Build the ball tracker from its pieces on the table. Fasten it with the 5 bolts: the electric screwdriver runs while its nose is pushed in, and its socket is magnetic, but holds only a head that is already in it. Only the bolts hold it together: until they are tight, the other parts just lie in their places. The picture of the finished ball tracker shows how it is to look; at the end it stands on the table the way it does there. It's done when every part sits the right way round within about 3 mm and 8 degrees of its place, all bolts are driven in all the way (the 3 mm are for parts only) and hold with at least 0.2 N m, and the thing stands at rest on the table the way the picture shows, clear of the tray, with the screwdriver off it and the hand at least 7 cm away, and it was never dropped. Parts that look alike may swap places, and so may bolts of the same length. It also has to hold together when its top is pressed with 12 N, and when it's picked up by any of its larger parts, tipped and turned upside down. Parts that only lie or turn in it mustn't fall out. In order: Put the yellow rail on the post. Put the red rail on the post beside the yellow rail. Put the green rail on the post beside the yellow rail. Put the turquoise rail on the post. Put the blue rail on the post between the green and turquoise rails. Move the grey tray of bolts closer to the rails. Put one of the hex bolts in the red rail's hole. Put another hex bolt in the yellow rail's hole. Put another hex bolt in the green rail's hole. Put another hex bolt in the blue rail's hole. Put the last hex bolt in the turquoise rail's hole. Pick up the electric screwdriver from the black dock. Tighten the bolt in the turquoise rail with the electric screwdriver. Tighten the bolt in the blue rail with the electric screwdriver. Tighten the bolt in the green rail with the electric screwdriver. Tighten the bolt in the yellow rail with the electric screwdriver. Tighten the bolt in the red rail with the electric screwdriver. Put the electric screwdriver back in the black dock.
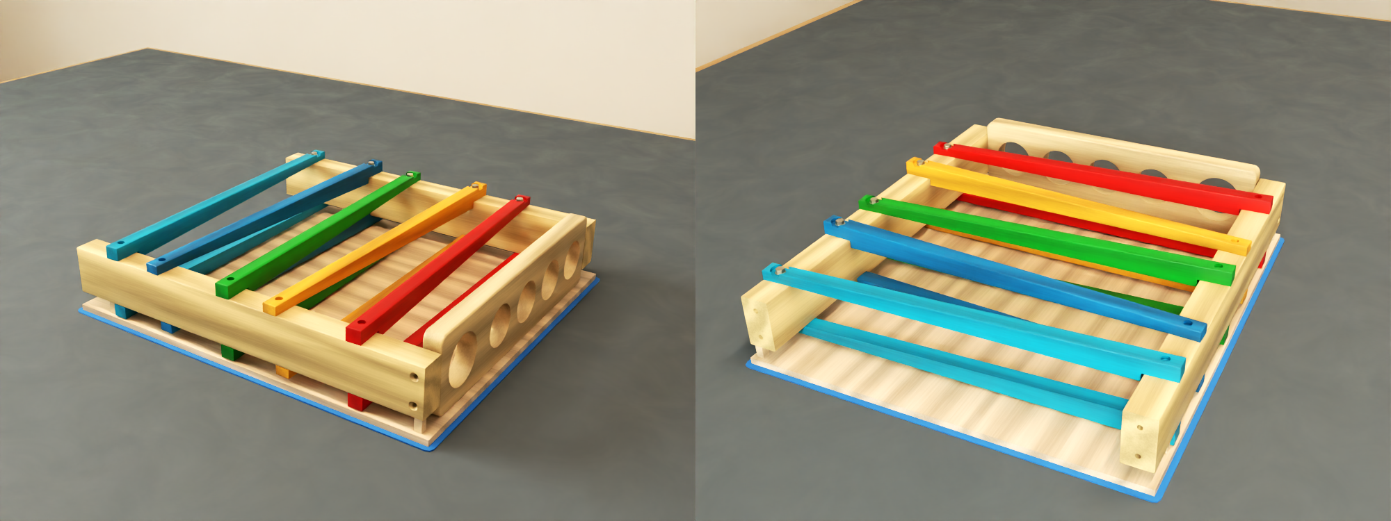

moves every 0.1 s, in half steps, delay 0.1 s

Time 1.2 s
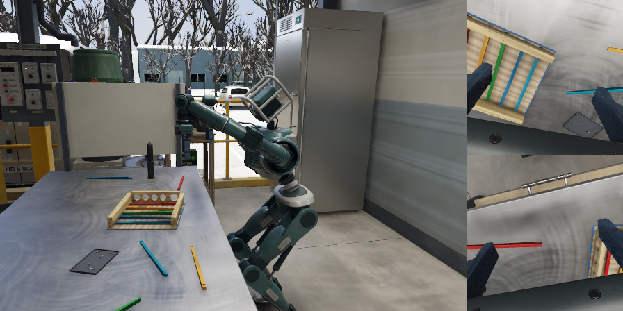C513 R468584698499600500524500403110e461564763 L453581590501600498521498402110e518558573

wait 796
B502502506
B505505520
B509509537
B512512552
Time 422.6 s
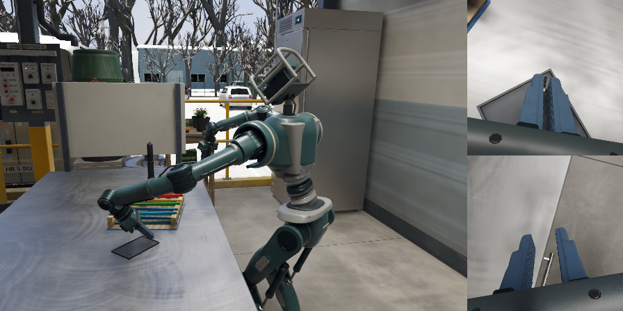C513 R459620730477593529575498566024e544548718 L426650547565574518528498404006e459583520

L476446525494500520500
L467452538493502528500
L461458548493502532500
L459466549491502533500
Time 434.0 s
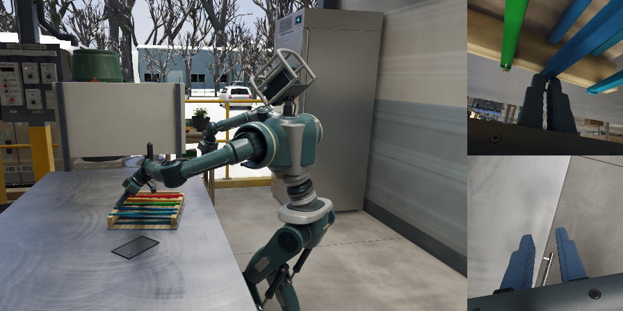C513 R459620730477593529575498566024e544549718 L375640599438577484523498403006e448586544

hold
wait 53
Le498492501
hold
hold
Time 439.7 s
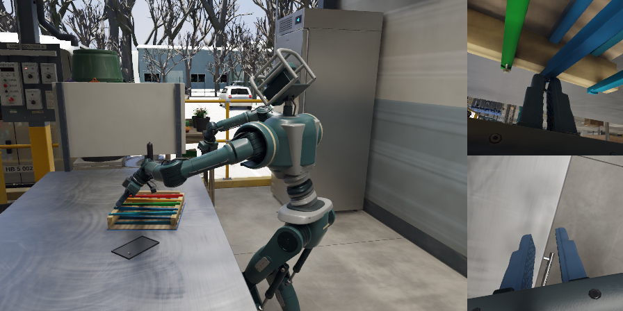C513 R459620730477593529575498566024e544549718 L375640599438577484523498403006e448586544

hold
hold
hold
hold
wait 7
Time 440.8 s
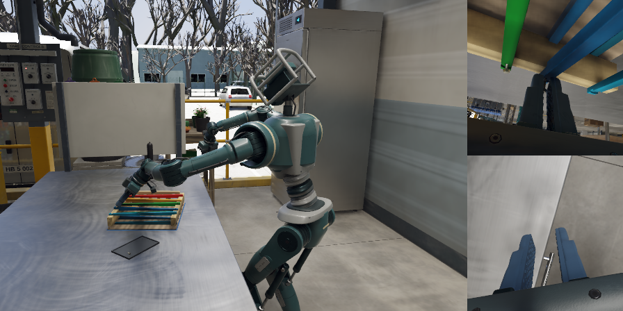C513 R459620730477593529575498566024e544549718 L375640599438577484523498403006e447585544

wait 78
L499500503
hold
hold
hold
hold
hold
hold
hold
hold
hold
hold
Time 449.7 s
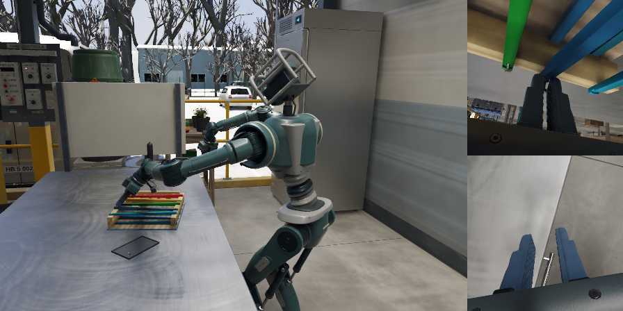C513 R459620730477593529575498566024e544549718 L375640599438577484523498403006e447585544

hold
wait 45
L500500500500502500508
hold
L499500498500500500500
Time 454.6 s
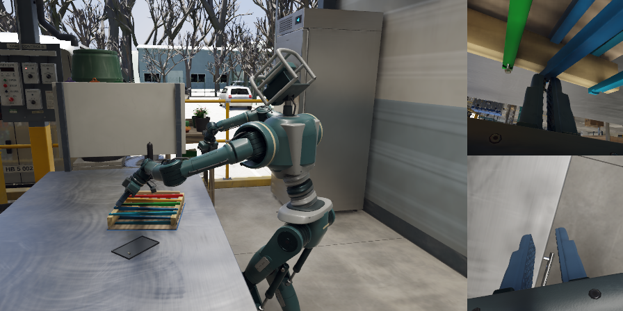C513 R459620730477593529575498566024e544549718 L375640599438577485522498402010e447585544

hold
hold
hold
hold
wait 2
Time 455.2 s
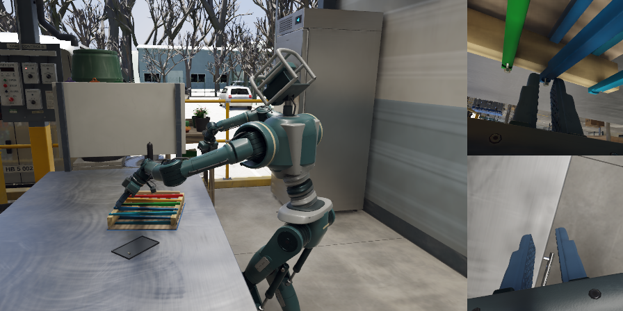C513 R459620730477593529575498566024e544549718 L374640599438577485522498402014e447585544

hold
hold
hold
hold
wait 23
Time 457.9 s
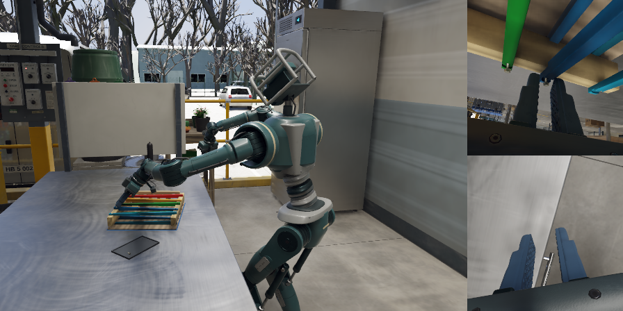C513 R459620730477593529575498566024e544549718 L374640599438577485522498402014e447585544

hold
hold
hold
hold
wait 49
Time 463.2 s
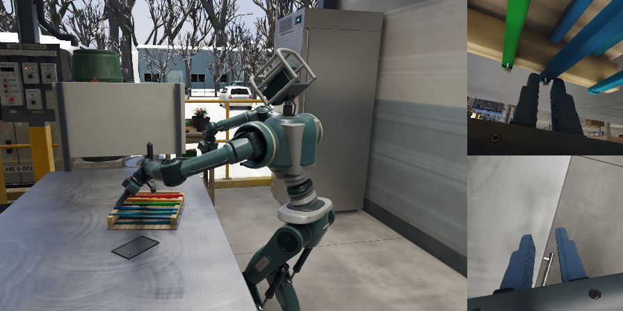C513 R459620730477593529575498566024e544549718 L374640599438577485522498402014e447585544

hold
hold
hold
hold
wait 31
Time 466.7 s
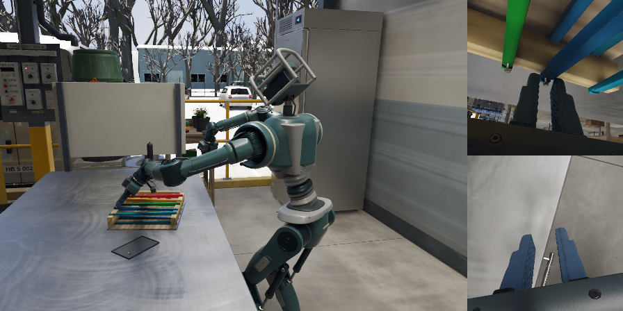C513 R459620730477593529575498566024e544549718 L374640599438577485522498402014e447585544

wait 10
L503498501
L504492500
L507482501
L510472502502500499500
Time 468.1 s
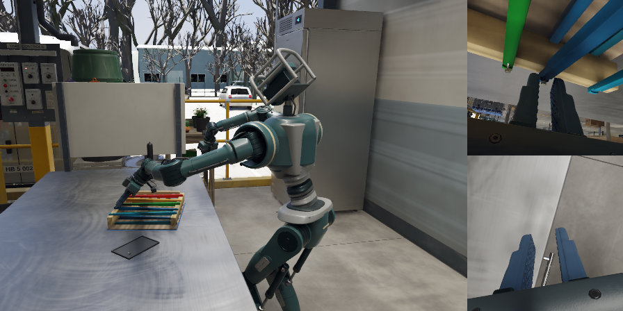C513 R459620730477593529575498566024e544549718 L375639599438577484522498402014e447585544

L513464500504498498500
L517462494505494497510
L520470482512488497500
L521482470517482494500
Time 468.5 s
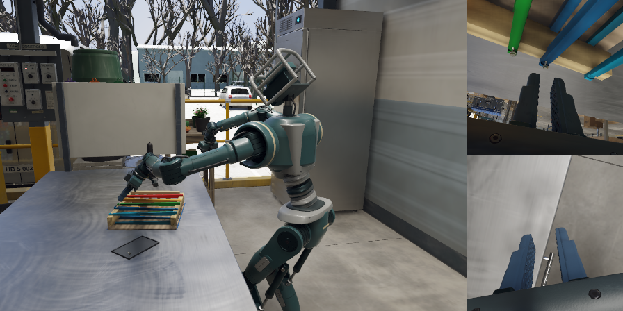C513 R459620730477593529575498566024e544549718 L378633599439578485524500403016e448582541

L519496462522478491500
L518506460524478491500
L519510457527476491500
L522510454529474491500
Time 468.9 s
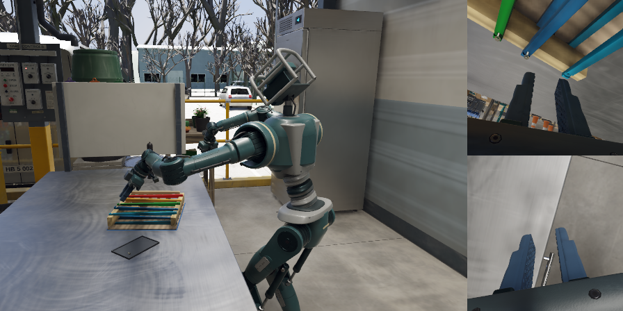C513 R459620730477593529575498566024e544549718 L382631592445583489538513408024e450580533

L522510454529474491500
L523510456529474491500
L521512456529476491500
L519510456529476491500
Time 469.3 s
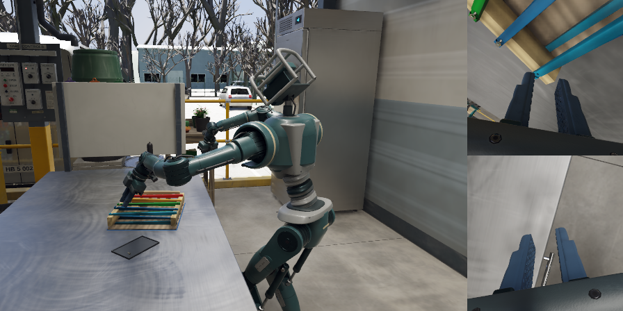C513 R459620730477593529575498566024e544549718 L387633583452587497555528421024e456577522

L518510458526476490500
L518508460526476490500
L518508460527476491500
L519508456527474491500
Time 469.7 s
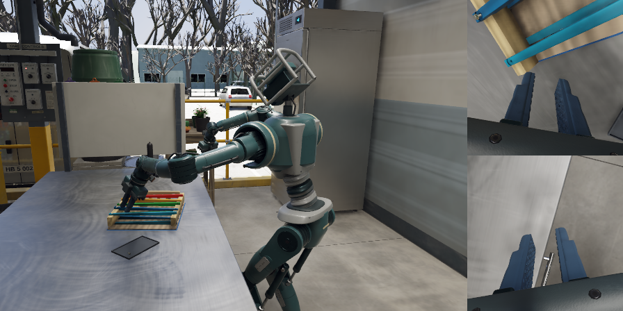C513 R459620730477593529575498566024e544549718 L392636574457590507570538439024e462572513

L520510455529474491500
L521510456529474491500
L518508458526476490500
L516506459526478490500
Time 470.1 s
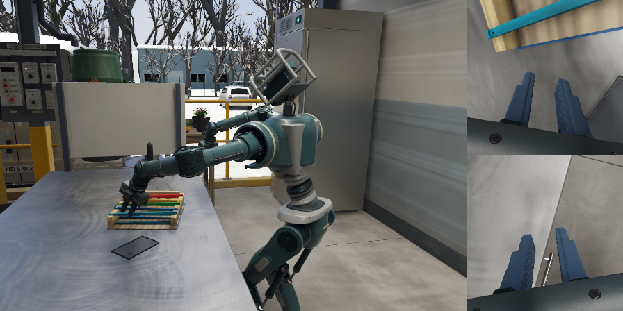C513 R459620730477593529575498566024e544549718 L396638566460590518581544462024e469565505

L517506456527476491500
L519508456527474491500
L519506457529474491500
L517506456529476491500
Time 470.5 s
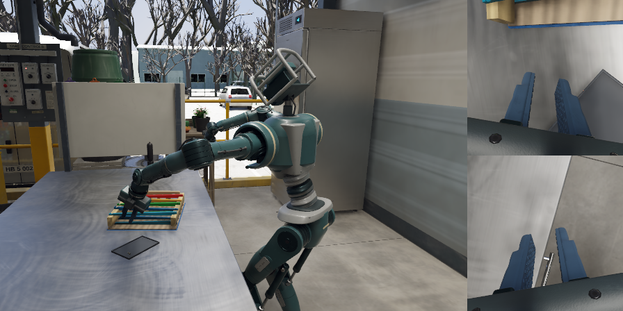C513 R459620730477593529575498566024e544549718 L400639557462588529589543486024e475557501

L516506459527476491500
L514506460527476491500
L516506459527476491500
L516506455527476491500
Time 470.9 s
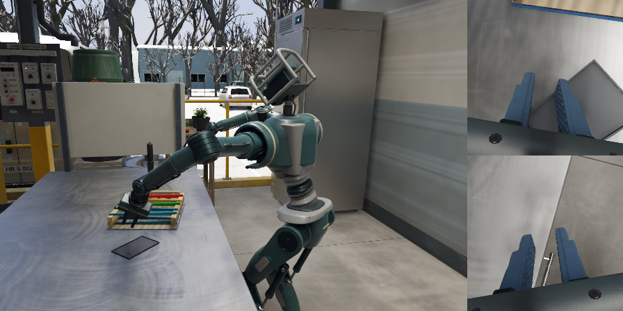C513 R459620730477593529575498566024e544549718 L404640549461583539592538510024e481552498

L519506456528474489500
L519506457528474489500
L519506456529474491500
L519506456529476491500
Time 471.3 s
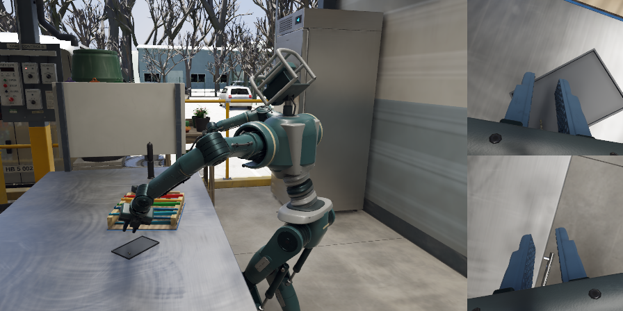C513 R459620730477593529575498566024e544549718 L407641540459578548590527534024e488553494

L517504456529476491500
L515504457527476491500
L513506458525476492500
L512512461524478491500
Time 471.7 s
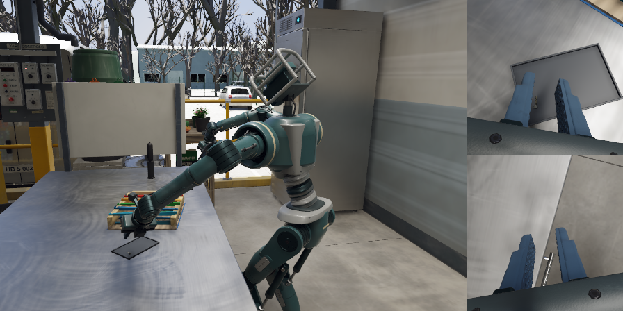C513 R459620730477593529575498566024e544549718 L411642531454570555584513553024e495557491

L507522472519482493500
L500530487513488496500
L495534498
L492532506502498499500
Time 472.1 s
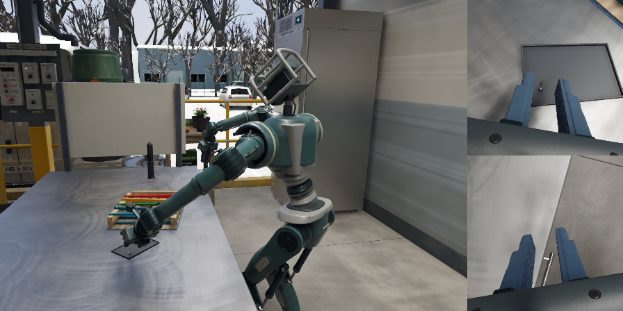C513 R459620730477593529575498566024e544549718 L412646526450564558576501565024e499563490

L493524508
L495516507
L496508502
hold
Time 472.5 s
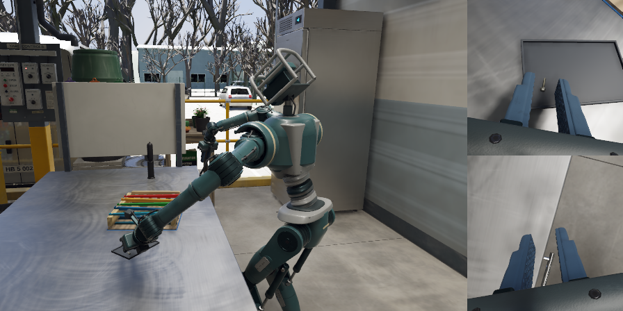C513 R459620730477593529575498566024e544549718 L411651527449563559576500566024e496566491

L500500500
hold
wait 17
L499502503502500499493
L499504503502502499500
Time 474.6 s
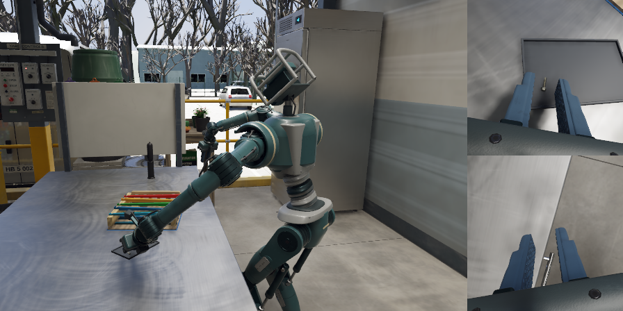C513 R459620730477593529575498566024e544549718 L410652527449563558575500566024e495566491

L497506504500504500493
L498508505499506498495
L496510506499506498500
L497510504
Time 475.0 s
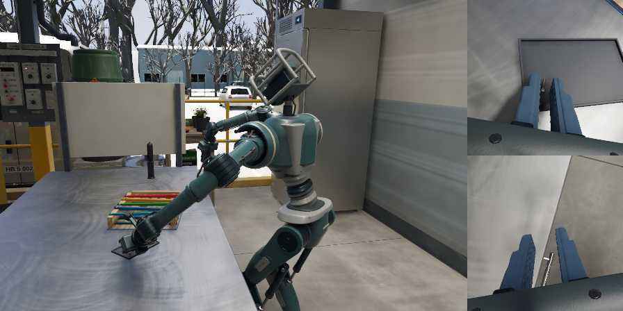C513 R459620730477593529575498566024e544549718 L410653528452564560577499563012e494567491

L498510501
hold
L502504499
hold
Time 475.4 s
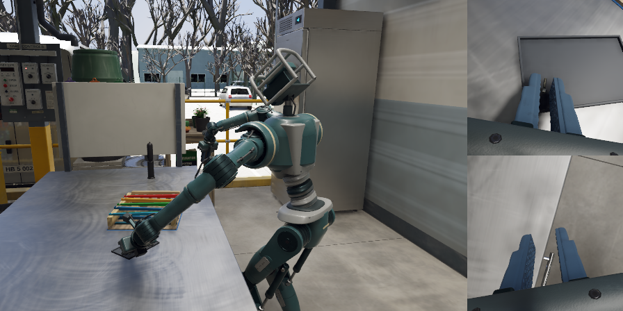C513 R459620730477593529575498566024e544549718 L410654528452564561578499563012e492568492

L500500500502500499495
hold
L500500500
L500502500500500500497
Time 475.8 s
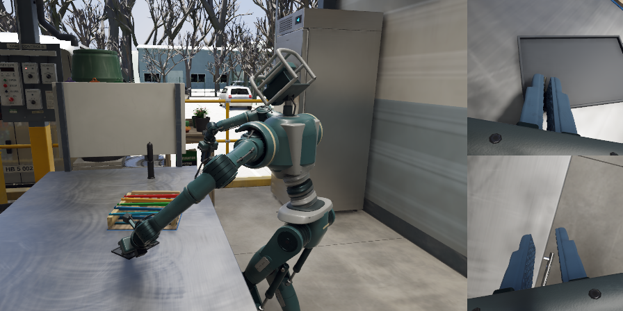C513 R459620730477593529575498566024e544549718 L410655528453563561578498563006e492568492

hold
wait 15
L500498500
L500494500
L500482500
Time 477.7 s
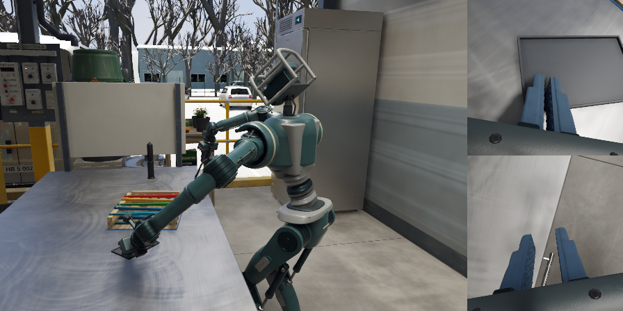C513 R459620730477593529575498566024e544549718 L410654528453563561578498563005e492568492

L502470499
L498460505496502500500
L494456514491506500500
L488460526483510497500
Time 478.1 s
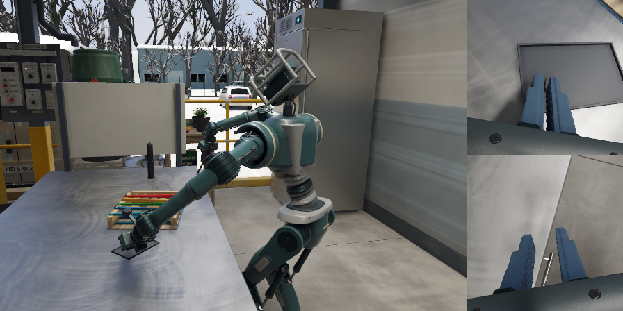C513 R459620730477593529575498566024e544549718 L410649528453564560578499562005e494565491

L484472532478512495500
L479482544473516495500
L475488550469518495500
L474490552466520494500e452486525
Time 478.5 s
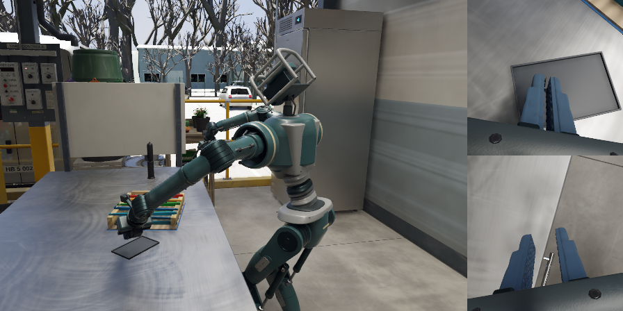C513 R459620730477593529575498566024e544549718 L407643535460574554583506555005e489556494

L474490552466520494500
L472492549466518494500
L474494543468518493500
L472492543466518494500
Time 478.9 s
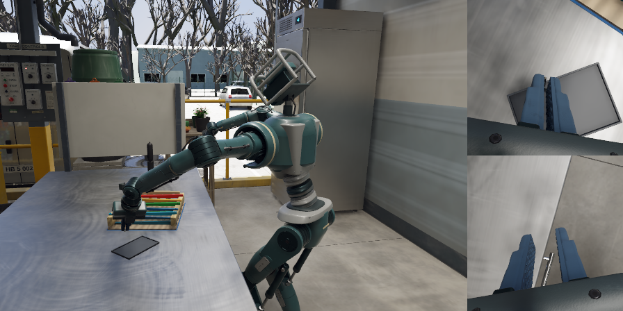C513 R459620730477593529575498566024e544549718 L402641545470587539591513540005e479556499

L472490543466518494500
L473490544467518496500
L474490543467518496500
L474490543466518494500
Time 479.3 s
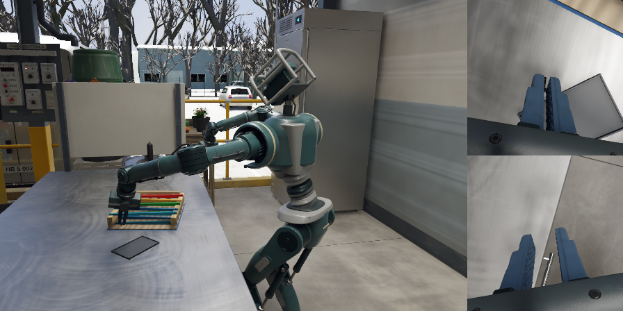C513 R459620730477593529575498566024e544549718 L396639554479595521596516524005e469564505

L473488544466518494500
L471488545466520494500
L473488544466520494500
L474488543466518494500
